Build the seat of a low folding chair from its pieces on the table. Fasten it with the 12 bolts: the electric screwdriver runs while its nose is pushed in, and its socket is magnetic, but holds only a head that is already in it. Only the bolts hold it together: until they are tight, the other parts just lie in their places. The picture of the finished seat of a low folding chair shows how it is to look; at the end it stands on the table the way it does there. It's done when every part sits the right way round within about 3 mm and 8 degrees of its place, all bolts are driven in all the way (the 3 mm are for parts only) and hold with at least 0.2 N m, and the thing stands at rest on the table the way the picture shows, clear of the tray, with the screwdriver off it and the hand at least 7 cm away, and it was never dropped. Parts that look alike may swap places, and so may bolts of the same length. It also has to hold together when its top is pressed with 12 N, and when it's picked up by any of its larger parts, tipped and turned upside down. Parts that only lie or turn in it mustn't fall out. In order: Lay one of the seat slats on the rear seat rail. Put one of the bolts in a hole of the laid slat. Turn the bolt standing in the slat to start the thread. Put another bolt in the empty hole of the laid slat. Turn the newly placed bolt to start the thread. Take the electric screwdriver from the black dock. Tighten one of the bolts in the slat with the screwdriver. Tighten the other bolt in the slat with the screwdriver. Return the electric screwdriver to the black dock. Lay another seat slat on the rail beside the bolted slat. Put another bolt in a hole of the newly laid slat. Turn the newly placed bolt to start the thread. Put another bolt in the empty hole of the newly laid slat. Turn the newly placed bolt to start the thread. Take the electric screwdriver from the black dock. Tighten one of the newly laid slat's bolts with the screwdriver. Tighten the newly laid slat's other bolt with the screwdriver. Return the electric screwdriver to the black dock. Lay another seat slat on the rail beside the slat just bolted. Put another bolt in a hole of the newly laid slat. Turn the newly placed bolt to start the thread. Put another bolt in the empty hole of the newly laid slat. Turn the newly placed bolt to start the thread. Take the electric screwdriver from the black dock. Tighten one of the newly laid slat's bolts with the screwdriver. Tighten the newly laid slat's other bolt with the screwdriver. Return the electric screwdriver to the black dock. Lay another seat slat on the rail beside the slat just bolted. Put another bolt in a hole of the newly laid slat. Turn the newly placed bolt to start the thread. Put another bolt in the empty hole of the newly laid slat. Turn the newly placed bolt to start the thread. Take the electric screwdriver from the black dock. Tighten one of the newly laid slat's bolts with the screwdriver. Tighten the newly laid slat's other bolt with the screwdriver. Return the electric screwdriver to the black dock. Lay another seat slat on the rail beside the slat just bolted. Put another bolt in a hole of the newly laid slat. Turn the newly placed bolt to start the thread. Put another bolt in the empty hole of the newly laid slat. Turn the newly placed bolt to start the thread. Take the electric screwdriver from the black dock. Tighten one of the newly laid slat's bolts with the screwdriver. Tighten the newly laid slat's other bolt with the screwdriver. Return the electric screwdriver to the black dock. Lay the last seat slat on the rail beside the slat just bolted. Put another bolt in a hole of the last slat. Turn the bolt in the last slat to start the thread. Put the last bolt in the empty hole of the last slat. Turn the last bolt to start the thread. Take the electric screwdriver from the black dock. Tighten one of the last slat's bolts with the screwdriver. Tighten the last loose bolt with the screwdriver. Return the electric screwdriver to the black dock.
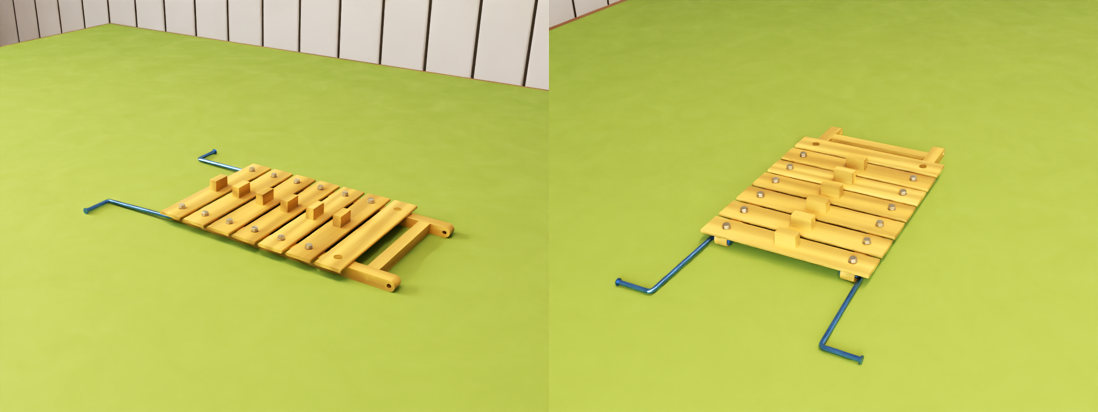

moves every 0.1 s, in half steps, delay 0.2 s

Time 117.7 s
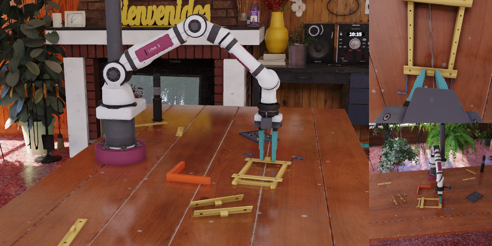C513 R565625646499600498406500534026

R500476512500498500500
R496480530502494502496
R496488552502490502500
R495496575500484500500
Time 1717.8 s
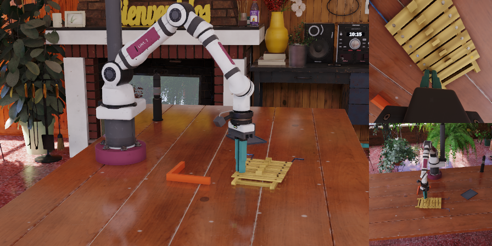C513 R540625614502600499543498410006

R500502500500612498500
R500502500500614498500
R500502500500612498500
R500502500500612498500
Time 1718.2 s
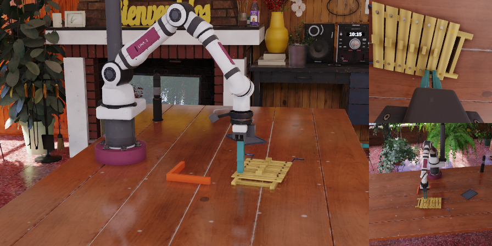C513 R539625615502600497467498406006

R500502500500612498500
R500502500500612498500
R500502500500612498500
R500502500500612498500
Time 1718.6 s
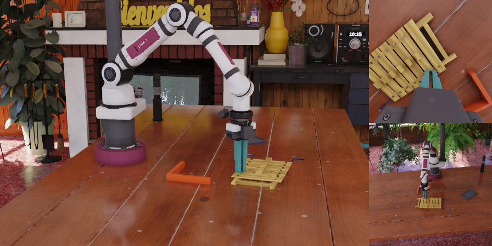C513 R539625616500600496404499471006

R500502500500612498500
R500502500498612498500
R500502500498612498500
R500502500500610498500
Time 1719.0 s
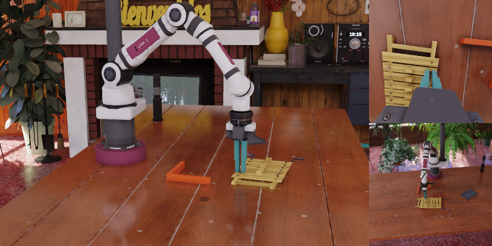C513 R540625617498600497414500551006

R500502500500610498500
R500502500500612498500
R500502500498612498500
R500502500498612498500
